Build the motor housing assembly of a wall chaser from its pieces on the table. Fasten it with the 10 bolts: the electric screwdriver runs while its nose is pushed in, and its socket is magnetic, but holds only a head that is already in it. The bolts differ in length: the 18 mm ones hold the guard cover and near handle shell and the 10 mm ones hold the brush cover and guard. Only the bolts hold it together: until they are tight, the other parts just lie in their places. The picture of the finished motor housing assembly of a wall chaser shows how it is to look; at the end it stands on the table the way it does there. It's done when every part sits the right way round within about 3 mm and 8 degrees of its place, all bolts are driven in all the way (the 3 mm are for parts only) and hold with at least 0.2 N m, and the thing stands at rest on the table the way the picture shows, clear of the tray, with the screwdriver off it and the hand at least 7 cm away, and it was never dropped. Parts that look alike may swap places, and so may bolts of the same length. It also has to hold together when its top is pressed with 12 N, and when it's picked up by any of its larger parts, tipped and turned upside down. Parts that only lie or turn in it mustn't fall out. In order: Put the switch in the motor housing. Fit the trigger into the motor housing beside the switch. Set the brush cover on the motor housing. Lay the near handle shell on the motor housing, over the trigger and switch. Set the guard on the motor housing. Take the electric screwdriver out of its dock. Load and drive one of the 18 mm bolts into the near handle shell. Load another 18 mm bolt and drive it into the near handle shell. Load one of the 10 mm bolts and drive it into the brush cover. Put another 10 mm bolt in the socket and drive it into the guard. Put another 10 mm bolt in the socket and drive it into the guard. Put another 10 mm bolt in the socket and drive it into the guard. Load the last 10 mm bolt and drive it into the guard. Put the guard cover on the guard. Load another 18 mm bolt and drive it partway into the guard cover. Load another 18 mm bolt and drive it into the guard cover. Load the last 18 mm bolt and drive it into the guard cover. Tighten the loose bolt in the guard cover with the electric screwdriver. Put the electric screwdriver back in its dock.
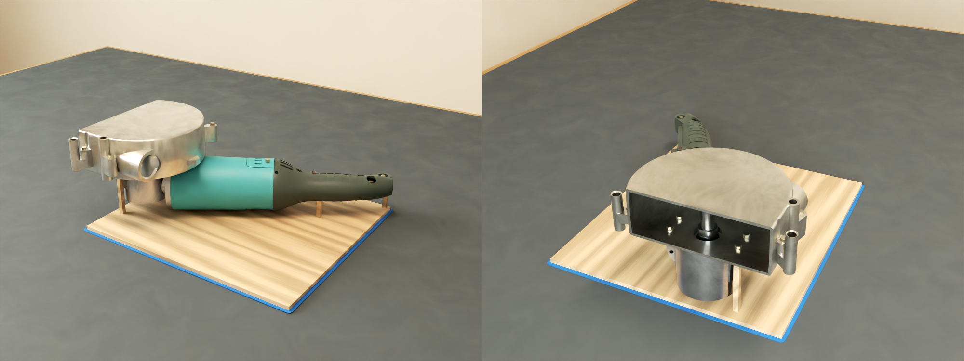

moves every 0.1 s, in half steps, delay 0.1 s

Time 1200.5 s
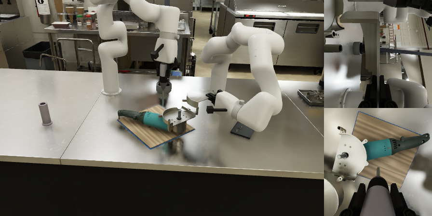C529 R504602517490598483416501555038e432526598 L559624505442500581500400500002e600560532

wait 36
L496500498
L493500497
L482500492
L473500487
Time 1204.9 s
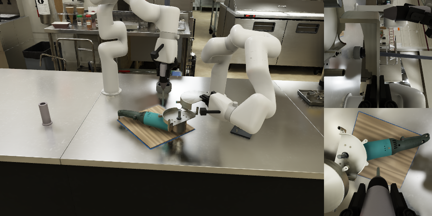C529 R504602517490598483416501555038e432526598 L548624500442500582500400500002e596564529

L450500475
L449500476
L451502477
L452504480
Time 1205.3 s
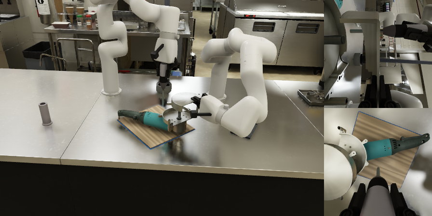C529 R504602517490598483416501555038e432526598 L538624495442499581501400499002e593569526

L460506481
L469508486
L480510491
L489508495
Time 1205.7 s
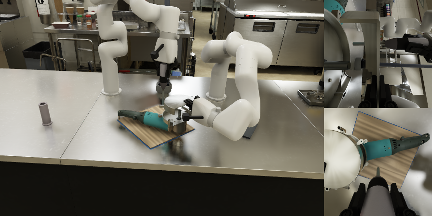C529 R504602517490598483416501555038e432526598 L531626492442499581501400499002e590573524

hold
hold
L500500500
hold
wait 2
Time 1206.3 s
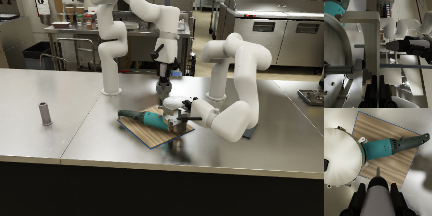C529 R504602517490598483416501555038e432526598 L530627492441499581501400499002e590574524

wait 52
L500502500
hold
L499504502
L497506501
L497508501
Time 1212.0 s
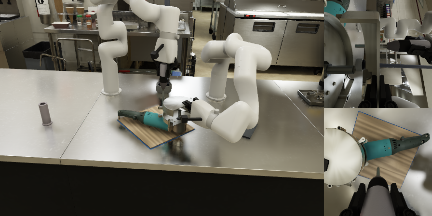C529 R504602517490598483416501555038e432526598 L530627492441499581501400499002e590574524

L498508499
L500508500
L500510500
L500510500
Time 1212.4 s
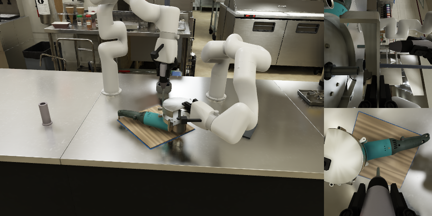C529 R504602517490598483416501555038e432526598 L530629492441499581501400499002e590575524

L500510500
L502510501
L502510501
L502510501
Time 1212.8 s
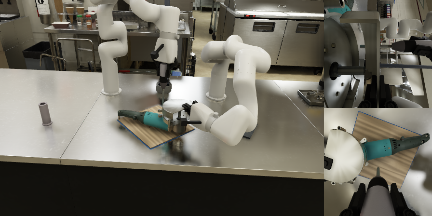C529 R504602517490598483416501555038e432526598 L530632492441499581501400499002e590577523

L500508500
L500508500
L500508500
L500506500
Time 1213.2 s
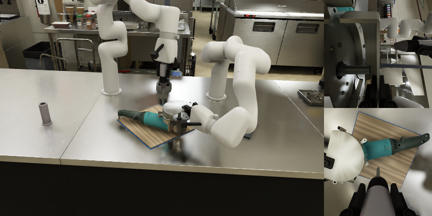C529 R504602517490598483416501555038e432526598 L530634492441499581501400499002e590578523

L500502500
L500500500
hold
hold
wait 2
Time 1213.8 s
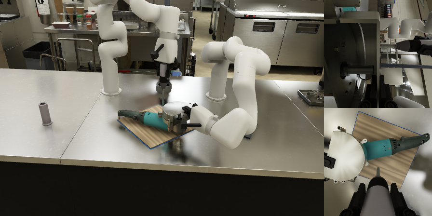C529 R504602517490598483416501555038e432526598 L530634492441499581501400499002e590578523

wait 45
L500500500
L500502500
L500504500
L500504500
L500502500
L500502500
